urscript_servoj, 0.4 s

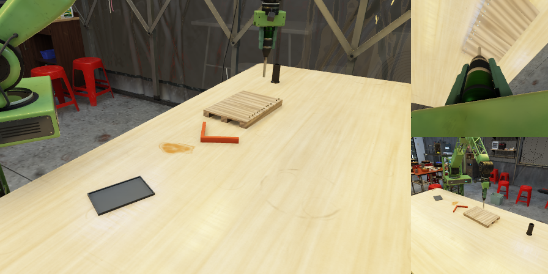R joints -4 46 83 0 51 -68, 974 65 256, -1 0 -100, -95 30 1, 37. Torso joints 688. Base. Camera 211 -968 506, 39 80 -45, 90 -43 0
servoj([-0.0721, 0.8067, 1.4492, -0.0042, 0.8835, -1.1906])
rq_move(164)
set_torso([0.688])
set_base([0.000, 0.000, 0.0000])

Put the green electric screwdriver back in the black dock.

servoj([-0.0731, 0.8065, 1.4475, -0.0049, 0.8862, -1.1897])
rq_move(255)
set_base([0.075, 0.048, 0.0241])
